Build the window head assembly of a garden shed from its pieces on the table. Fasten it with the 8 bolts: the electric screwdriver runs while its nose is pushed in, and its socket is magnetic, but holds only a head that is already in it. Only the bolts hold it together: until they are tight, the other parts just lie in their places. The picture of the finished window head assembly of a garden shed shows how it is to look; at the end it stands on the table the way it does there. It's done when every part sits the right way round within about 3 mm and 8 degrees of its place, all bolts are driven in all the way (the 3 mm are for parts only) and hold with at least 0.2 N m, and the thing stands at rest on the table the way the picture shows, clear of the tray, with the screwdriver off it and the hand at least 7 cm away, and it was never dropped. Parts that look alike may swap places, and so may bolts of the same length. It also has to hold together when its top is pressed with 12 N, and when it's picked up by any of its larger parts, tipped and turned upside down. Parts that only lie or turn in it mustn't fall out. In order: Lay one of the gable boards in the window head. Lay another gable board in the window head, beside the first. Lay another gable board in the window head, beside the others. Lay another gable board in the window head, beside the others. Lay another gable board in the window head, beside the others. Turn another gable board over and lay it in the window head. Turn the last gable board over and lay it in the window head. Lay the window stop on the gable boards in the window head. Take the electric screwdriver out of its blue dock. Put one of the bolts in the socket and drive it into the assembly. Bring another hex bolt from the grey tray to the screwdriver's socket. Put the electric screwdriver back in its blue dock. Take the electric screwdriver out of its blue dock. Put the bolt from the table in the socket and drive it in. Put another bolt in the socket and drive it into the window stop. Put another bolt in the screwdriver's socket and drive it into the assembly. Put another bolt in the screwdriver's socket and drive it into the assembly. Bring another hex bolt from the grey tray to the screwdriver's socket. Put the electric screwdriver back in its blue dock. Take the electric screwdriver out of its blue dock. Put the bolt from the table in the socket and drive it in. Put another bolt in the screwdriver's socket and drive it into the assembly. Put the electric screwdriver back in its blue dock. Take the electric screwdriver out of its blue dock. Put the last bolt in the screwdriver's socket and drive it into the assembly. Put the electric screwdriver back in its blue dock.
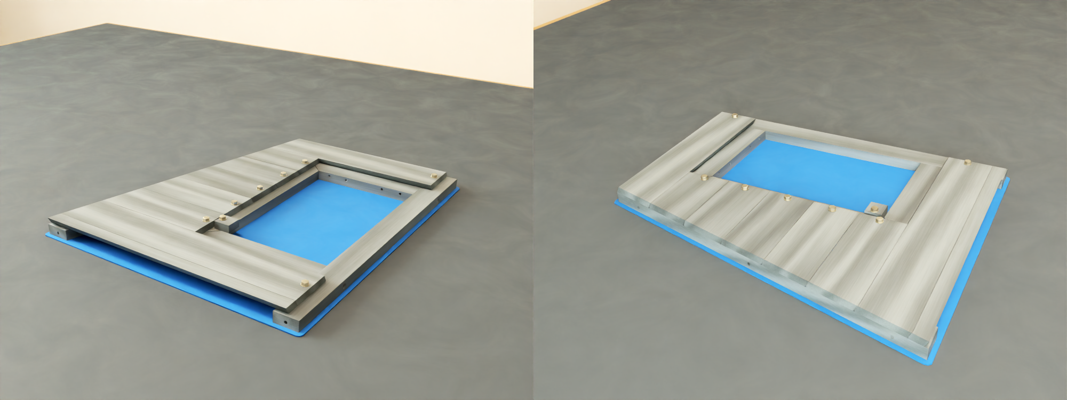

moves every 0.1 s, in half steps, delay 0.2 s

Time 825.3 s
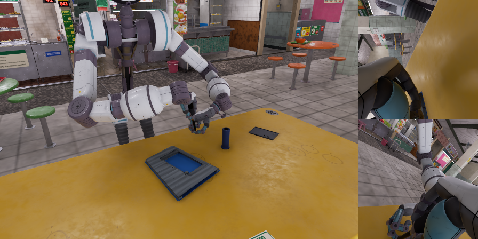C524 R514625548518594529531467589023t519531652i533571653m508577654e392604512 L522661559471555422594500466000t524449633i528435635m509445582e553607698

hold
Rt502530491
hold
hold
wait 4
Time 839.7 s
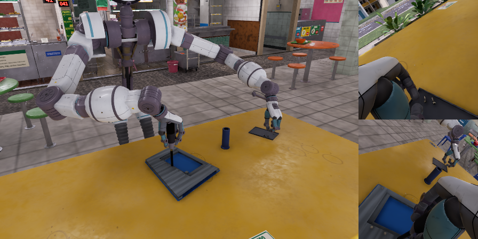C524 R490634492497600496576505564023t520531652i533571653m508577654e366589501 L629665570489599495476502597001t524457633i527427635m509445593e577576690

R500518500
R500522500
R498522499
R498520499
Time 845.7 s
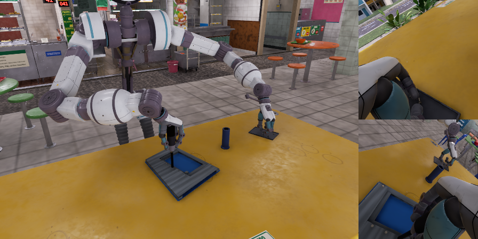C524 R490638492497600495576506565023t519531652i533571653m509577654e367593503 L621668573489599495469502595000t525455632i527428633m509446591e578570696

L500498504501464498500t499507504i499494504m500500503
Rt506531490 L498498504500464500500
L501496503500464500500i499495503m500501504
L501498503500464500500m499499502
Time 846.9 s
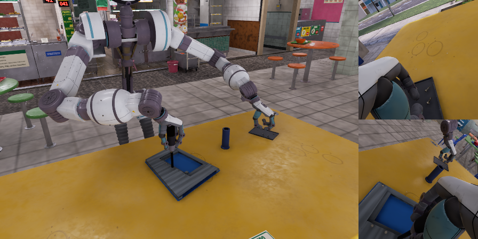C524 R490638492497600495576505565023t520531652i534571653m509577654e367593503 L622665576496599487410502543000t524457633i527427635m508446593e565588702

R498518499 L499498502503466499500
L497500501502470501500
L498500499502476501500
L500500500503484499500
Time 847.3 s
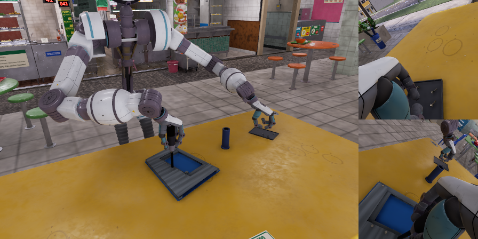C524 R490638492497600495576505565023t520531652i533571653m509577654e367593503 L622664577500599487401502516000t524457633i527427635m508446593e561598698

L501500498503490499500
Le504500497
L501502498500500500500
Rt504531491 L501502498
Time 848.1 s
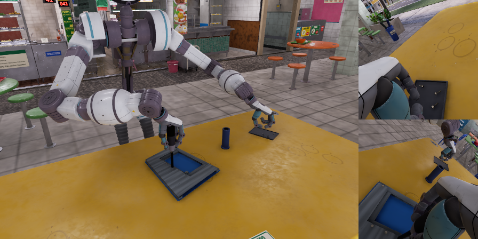C524 R490638492497600495576506564023t520531652i533571653m509577654e367593503 L622664577502599488400503508000t524457633i527427635m508446593e560600696

R498508499502496501500
R498504499502492501500
R498500499502490501500
R500500500502488501500
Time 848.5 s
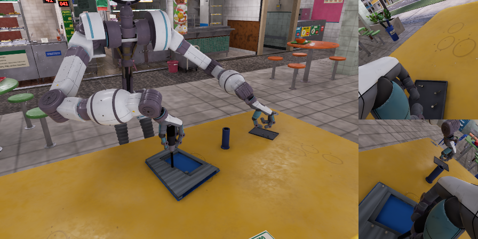C524 R490638492497600495575505566023t520531652i533571653m509577654e368593503 L622664577502599488400503508000t524457633i527427635m508446593e560600696

R499500502501490503500
R499498502499494502500
R497494501500500500500
R498490499502504501500
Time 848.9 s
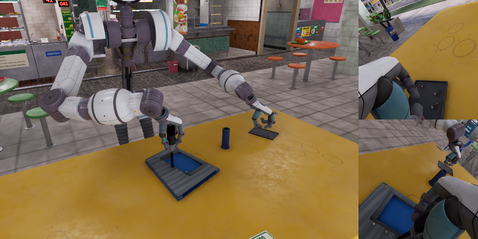C524 R490637492497600495570506571023t520531652i533572653m509577654e369592502 L622664577502599488400503508000t524457633i527427635m508446593e560600696

R500488500502504501500i498487495
hold
hold
hold
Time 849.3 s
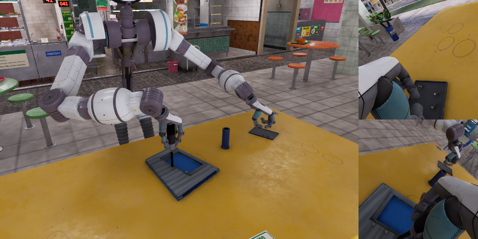C524 R490635492497600495571505570023t520531652i533572653m509577654e369592502 L622664577502599488400503508000t524457633i527427635m508446593e560600696

hold
hold
hold
hold
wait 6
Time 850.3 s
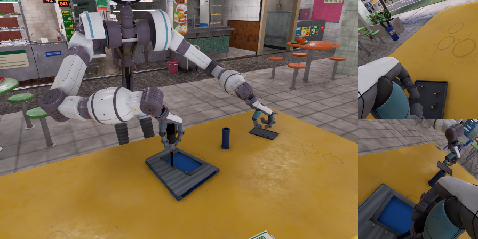C524 R490635492497600496571505570023t520531652i533572653m509577654e369592502 L622664577502599488400503508000t524457633i527427635m508446593e560600696

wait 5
L499504497
Rt505531490 L497510488
L495516478
L494524471
L493528472
L497522483
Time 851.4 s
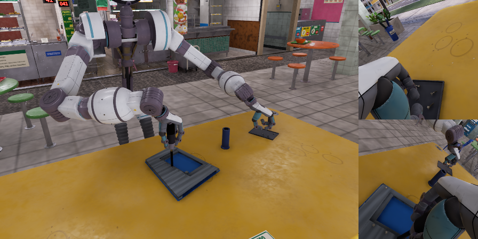C524 R490635492497600496571505570023t521531652i533572653m509577654e369592502 L621668572501599488400502508000t524457633i527427635m508446593e559604692

L498512495
hold
L499502502
hold
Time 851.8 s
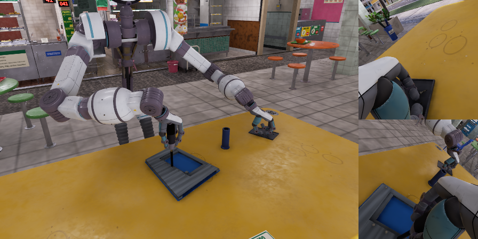C524 R490635492497600496571505570023t521531652i533572653m509577654e369592502 L621671570502599488400503508000t524457633i527427635m508446593e558606690

hold
hold
L500504500
L499510502
L499514502
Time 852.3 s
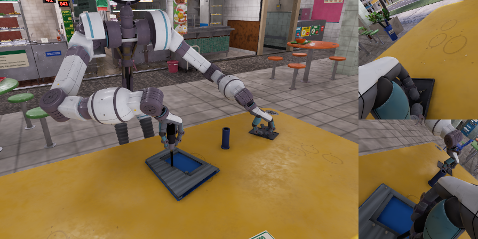C524 R490635492497600496571505570023t521531652i533572653m509577654e369592502 L621671570502599488400503508000t524457633i527427635m508446593e558607690

L502514501
L502512501
hold
L500508500
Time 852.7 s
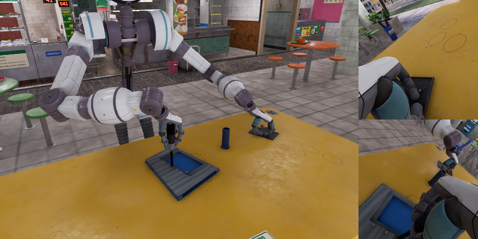C524 R489635492497600496571505570023t521531652i533572653m509577654e369592502 L621673570502599488400503508000t524456632i527427635m508446593e558607689

Lt500501502
hold
Rt504531490 L499506502t500500502i500501501
Lt500500501i500501500
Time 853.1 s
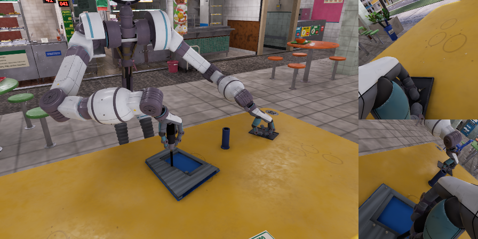C524 R489635492497600496571505570023t521531652i533572653m509577654e369592502 L621672570502599488400503508000t524456633i527427635m508446593e558607689

L502506501t500498500i500503499m500500499
Lt501496498i501505498m501501496
Lt501495498i501505498
L500504500m500500496
Lt500497499i500502499m500500496
L500504500t500497500i500502500m500500496
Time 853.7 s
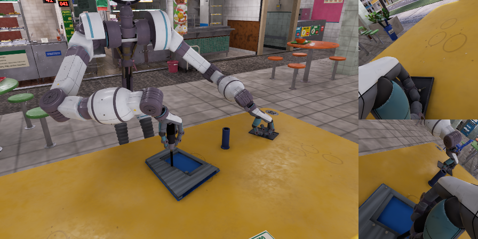C524 R490635492497600496571505570023t521531652i533572653m509577654e369592502 L621673570501599488400502508000t525452631i528432634m509446589e558607689

Lm500500496
Lt500497500i500502500m500500496
Lm500500496
Lt500497499i500503499m500500496
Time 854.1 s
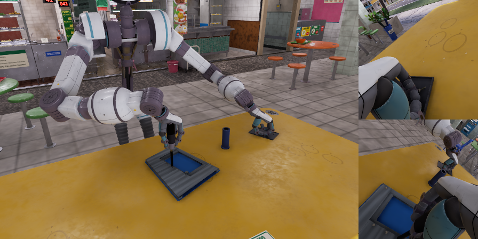C524 R490635492497600496571505570023t521531652i533572653m509577654e369592502 L621673570501599488400502508000t525450631i528433634m509446583e558607689

Lm500499497
Lt500496499e401606467
Lm500498499
hold
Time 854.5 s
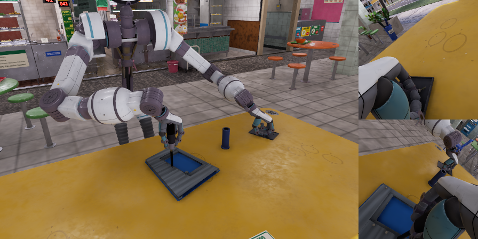C524 R490635492497600496571505570023t521531652i533572653m509577654e369592502 L621672570502599487400503508000t524450632i528433634m509445579e553613688

L498506504i501504499
hold
hold
Lt501496498
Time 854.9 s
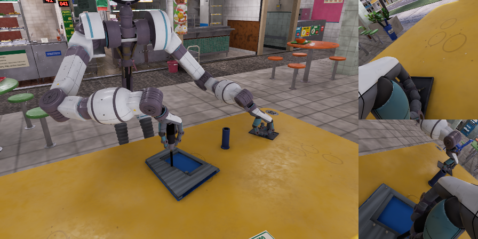C524 R489635492497600496571505570023t521531652i533572653m509577654e369591502 L621673570502599488400503508000t524450632i528433635m509444579e545620685

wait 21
Rt503530490
hold
hold
hold
hold
hold
hold
hold
Li500503499
hold
hold
hold
Li500502499
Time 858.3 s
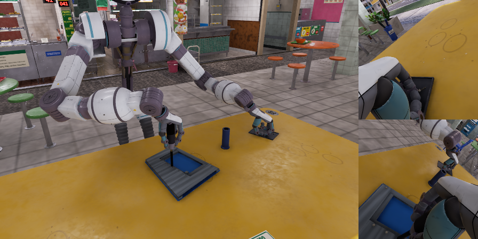C524 R489635492497600496571505570023t521531652i533572653m509577654e369592502 L621673570502599488400503508000t524450632i528433635m509444579e545620685

L499502502t501497498
L499496502
L500486500t501497499
L498472499500506500500i500502499
L492464498503518499500
L487462498504528497500m500501501
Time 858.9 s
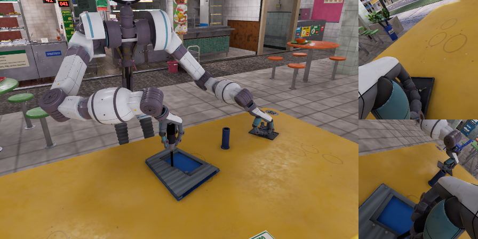C524 R490635492497600496571505570023t521531652i533572653m509577654e369592502 L621671570502599488400503508000t525450632i528433635m509444579e546619686

L487468498503534495500
L485474499502538496500
L485476499504538497500m500500501
L483476499504538497500e534444536
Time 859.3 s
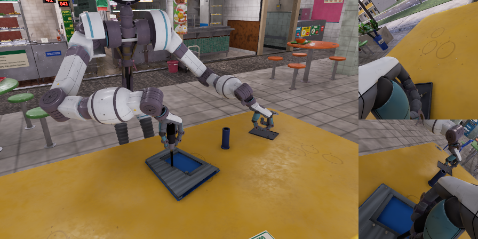C524 R490635492497600496571505570023t521531652i533572653m509577654e369592502 L618663570502599490406505533000t525449632i528433635m509445580e551611693

L483476499501538498500
L481474498501538498500
L478472499501536498500
L477472498501536498500m500500501
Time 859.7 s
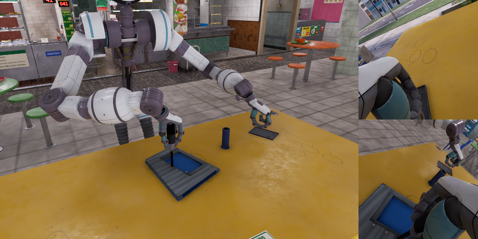C524 R490635492497600496571505570023t521531652i533572653m509577654e369592502 L614657569502600492419507558000t525449632i528433635m509445580e558599700

L475472497500538500500
L475468497500538500500
L473464496499538497500
L470464497498538499500
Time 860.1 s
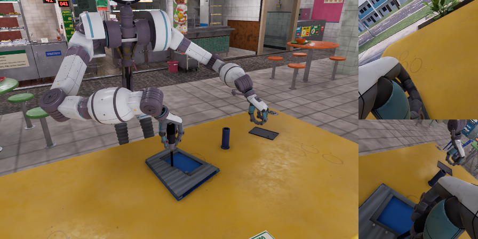C524 R490635492497600496571505570023t521531652i533572653m509577654e369592502 L609652569502600493436507576000t525449632i528433635m509445581e565586705

L469464496500538500500t500499500
L468464494498538499500
L467466495498538499500
L466466497498538499500t500498499
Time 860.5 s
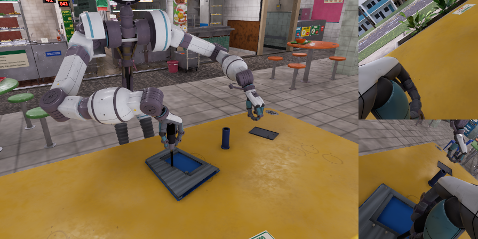C524 R490635492497600496571505570023t521531652i533572653m509577654e369592502 L603644568502600492460508591000t525449632i528433635m509445581e572569707

L464464496497538501500i500502500
L463466498496536500500
L461466497496536500500
L461466497496538500500
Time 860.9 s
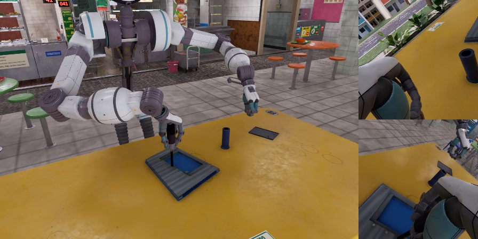C524 R490635492497600496571505570023t521531652i533572653m509577654e369592502 L595637567501599490487510599000t524449633i528434635m509445581e576556708

L462466495494538499500
L460470496494538499500
L460472496494538499500
L458476496492536498500
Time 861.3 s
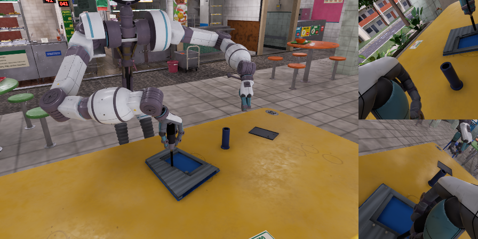C524 R490635492497600496571505570023t521531652i533572653m509577654e369592502 L587630566499599486514514598000t524449633i528434635m509445581e576556708

L456480495492536498500e502508492
L456482495492536498500
L458486496490536498500
Rt504530491 L455494497488536497500e500520491
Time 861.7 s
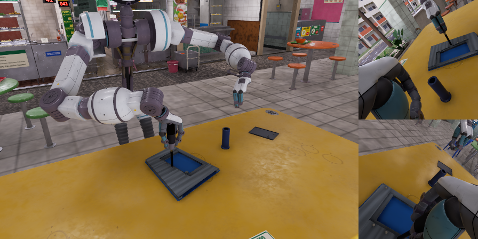C524 R490635492497600496571505570023t521531652i533572653m509577654e369591502 L577625565497598481541519589000t524449633i528434635m509445581e576558707

L455494497486536496500
L455498497486534496500
L455504497486534496500
L455510497486534496500e496534485
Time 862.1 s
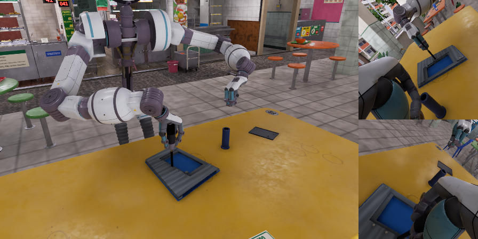C524 R490635492497600496571505570023t521531652i533572653m509577654e369591502 L568623564494596473564524573000t524449633i528434635m509445581e575563705

L456514495485534495500
L458520496483532494500
L457526497483532494500
L457532497483530494500
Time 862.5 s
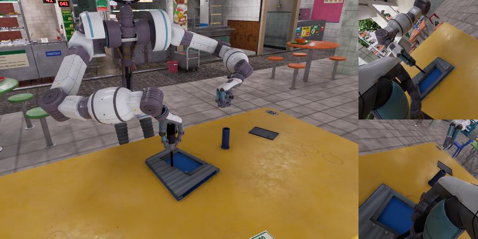C524 R490635492497600496571505570023t521531652i533572653m509577654e369591502 L557626562490592463583529549000t524449633i528434635m509445581e574572702

L457536497481530493500e482552487
L457542497479530492500
L460546496477528492500
L461550497477526492500
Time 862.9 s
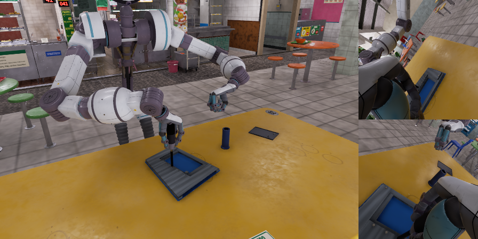C524 R490635492497600496571505570023t521531652i533572653m509577654e369591502 L547634561485587452593529524000t524449633i528434635m509445581e569584699

L461552499478526490500e475546493
L462554502476526489500
L462554500476524489500
L460554501475524488500
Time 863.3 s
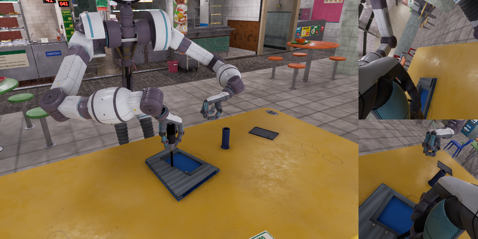C524 R490635492497600496571505570023t521531652i533572653m509577654e369592502 L538645560480578441597524500000t524449633i528434635m509445581e563596698

L462552500473522487500
L462550500475520488500
L463544498475518488500
L466534497475516488500
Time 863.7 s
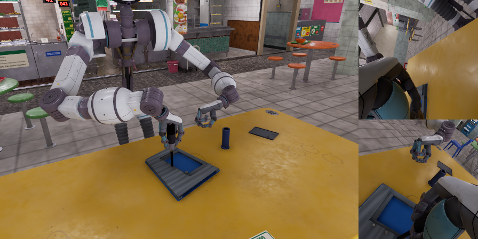C524 R490635492497600496571505570023t521531652i533572653m509577654e369592502 L530656560475567430597514479000t524449633i528434635m509445581e555606697

L470522499476514489500e480518504
L476512500482510491500
L485504499489506495500
L494500499
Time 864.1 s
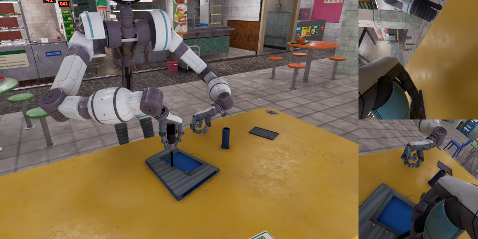C524 R490635492497600496571505570023t521531652i533572653m509577654e369592502 L523661559472557422595502468000t524449633i528434635m509445581e550610698

L498500499
hold
hold
hold
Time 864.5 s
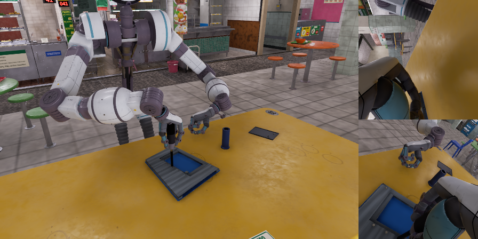C524 R490635492497600496571505570023t521531652i533572653m509577654e369592502 L522661558472555421594500466000t524449633i528434635m509445581e549611698

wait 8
R500496500
R500492500i497486495
R500486500
R501470503501500498500
R505454509502498496500
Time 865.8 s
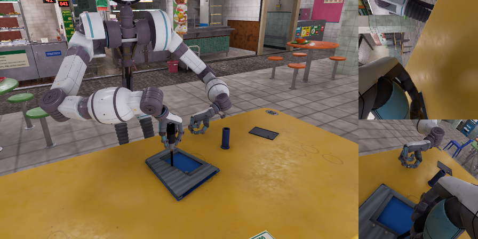C524 R490634492497600496571505570023t521531652i533572654m509577654e369591502 L522661558472555421594500466000t524449633i528434635m509445581e549611698

R513442528505490494500
R523436550511482490500e520490494
R529442569514480489500
R534452578514480489500
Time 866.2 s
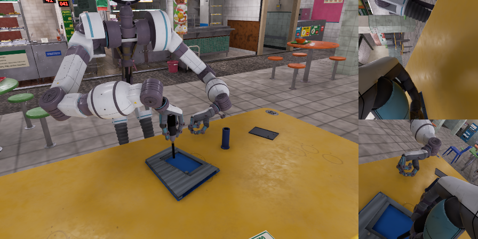C524 R492623498502600500566499575023t521531652i533572654m509577654e371589501 L522661558472555421594500466000t524449633i528434635m509445581e549611698

R535464585513480491500
R535466585511482490500
R537472586512482488500
R538478589514480489500
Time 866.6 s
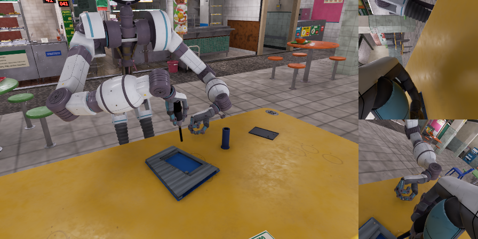C524 R500614516509599510554487583023t521531652i533572654m509577654e379592502 L522661558472555421594500466000t524449633i528434635m509445581e549611698

R538484589514480489500e545522517
R536494588514480489500
R531512574512482488500
R526528558511484492500
